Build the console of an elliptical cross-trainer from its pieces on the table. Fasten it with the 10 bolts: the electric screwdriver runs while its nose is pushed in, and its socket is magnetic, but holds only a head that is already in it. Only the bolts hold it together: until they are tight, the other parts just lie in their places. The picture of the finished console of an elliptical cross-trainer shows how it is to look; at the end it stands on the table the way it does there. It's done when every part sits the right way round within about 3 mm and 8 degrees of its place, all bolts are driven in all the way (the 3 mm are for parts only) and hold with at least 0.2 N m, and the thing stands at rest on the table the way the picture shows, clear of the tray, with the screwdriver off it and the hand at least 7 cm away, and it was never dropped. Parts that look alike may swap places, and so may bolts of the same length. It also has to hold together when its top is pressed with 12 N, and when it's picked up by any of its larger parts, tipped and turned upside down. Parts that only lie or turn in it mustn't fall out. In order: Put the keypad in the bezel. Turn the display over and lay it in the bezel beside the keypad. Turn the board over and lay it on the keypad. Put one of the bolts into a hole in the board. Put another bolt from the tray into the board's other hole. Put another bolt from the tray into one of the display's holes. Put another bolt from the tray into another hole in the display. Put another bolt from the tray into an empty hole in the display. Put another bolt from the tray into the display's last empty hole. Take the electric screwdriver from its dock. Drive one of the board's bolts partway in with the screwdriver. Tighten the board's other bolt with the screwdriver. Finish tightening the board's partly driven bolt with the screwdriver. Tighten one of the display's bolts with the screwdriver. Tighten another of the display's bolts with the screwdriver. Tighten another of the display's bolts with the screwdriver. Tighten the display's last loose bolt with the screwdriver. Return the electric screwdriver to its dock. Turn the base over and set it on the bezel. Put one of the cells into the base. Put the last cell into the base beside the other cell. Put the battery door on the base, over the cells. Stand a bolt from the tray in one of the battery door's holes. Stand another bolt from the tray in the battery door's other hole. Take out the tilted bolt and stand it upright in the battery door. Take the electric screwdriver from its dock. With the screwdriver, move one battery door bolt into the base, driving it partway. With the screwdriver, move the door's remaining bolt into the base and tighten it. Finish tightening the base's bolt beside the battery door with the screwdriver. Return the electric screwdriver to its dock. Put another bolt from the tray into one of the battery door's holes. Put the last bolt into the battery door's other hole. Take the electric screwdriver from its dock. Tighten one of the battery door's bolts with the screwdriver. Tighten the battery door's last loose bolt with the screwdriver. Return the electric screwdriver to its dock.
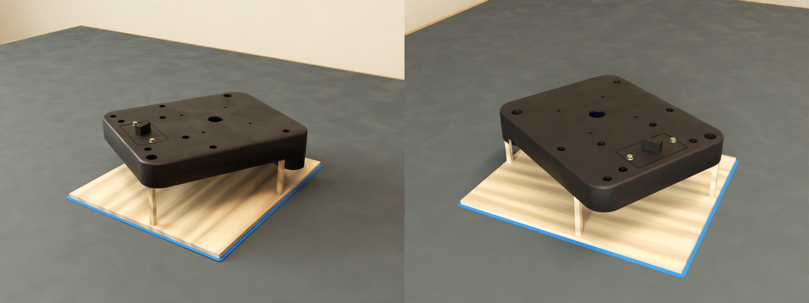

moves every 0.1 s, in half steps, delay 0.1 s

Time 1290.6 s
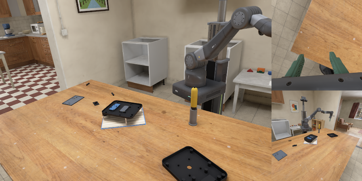C523 R656593406501600503401501514060e632523495

B493521500
B496513500
hold
hold
hold
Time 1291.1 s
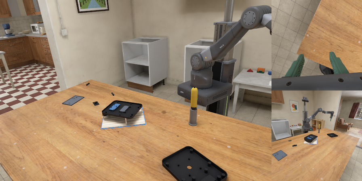C523 R662593400501600503401501514060e640523488

hold
hold
hold
hold
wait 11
R500494502
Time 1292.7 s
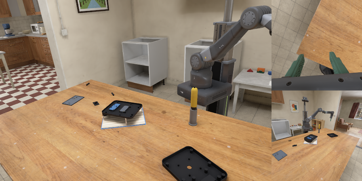C523 R662593400501600503401501514060e640524488

R500488502
R498480502500500500462
R494476501500498500500
R476484498500494500500
R442502495500490500500
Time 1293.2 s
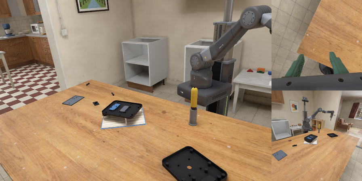C523 R661589400501600503401501512054e640523488

R414518493498490498500
R404522493498488498500
R402522495500486500500
R404526493500488500500
R406528490498490500500
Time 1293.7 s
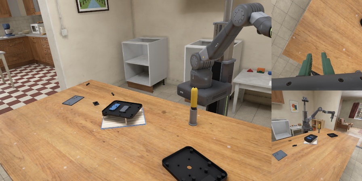C523 R637594398502600503400502501022e629520487

R406526490498488500500
R404526491500488500500
R401526489500488500500
R402524491498488500500
R406522496498488500500
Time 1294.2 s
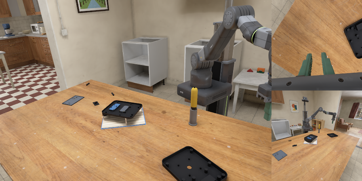C523 R610602394502600502401503490022e617522483

R408522496498488500500
R406522494498488500500
R406522492500488502500
R404524491500488502500
R404528493498488500500
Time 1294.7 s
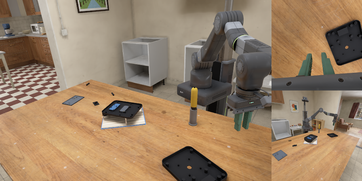C523 R584609391502600501403503478022e604526479

R405526500498488500500
R409524502498488502500
R408522496498488502500
R408526492500486500500
R414536495500486500500
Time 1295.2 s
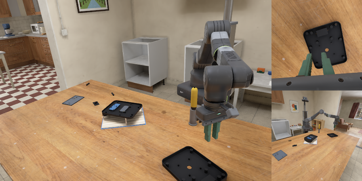C523 R557616390502600500406502466022e590535474

R421546498498488502500
R429558499498488502500
R440568497498486500500
R448578498498486500500
R458576500498490502500
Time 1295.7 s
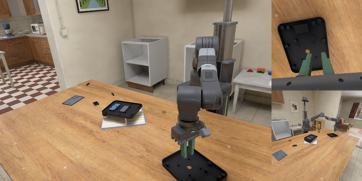C523 R537633388503600500411502454022e578550468

R470566499500492502500
R480548499500492502500
R486532500
R490516502
R496504501
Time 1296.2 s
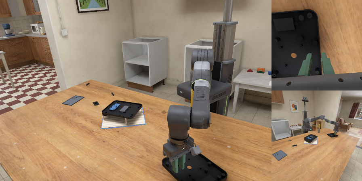C523 R530648387502600500414501448022e573563465

hold
hold
hold
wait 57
R495510505
R489528508
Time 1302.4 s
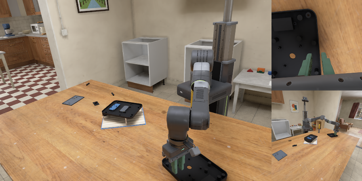C523 R530648387502600499414501449022e573564465

R487538508
R491536507
R495526503
R498518502
R500508502
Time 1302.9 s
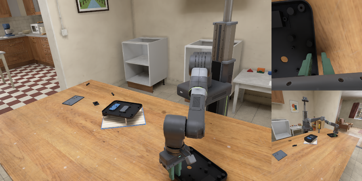C523 R527657388502600500414501449022e571569464

hold
hold
R502498502500500502478
hold
R502498502500500500500
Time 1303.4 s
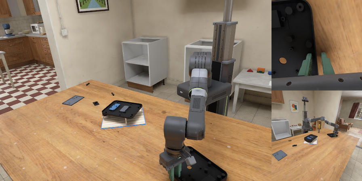C523 R527658388501600500414501449022e571570464

hold
hold
hold
hold
hold
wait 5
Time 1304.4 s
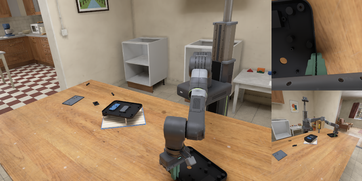C523 R527658388501600500414501449001e571570464

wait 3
R500494502498500502500
R502486502495500509500
R504472503489500517500
R505452505484500524500
R505440507481500530500
R507442507481500531500
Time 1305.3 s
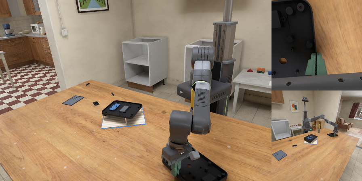C523 R527653388490599493415488449001e575557467

R509448505483500530500
R513450508483500530500
R517448511481500530500
R520450515481500531500
R522454516483500532500
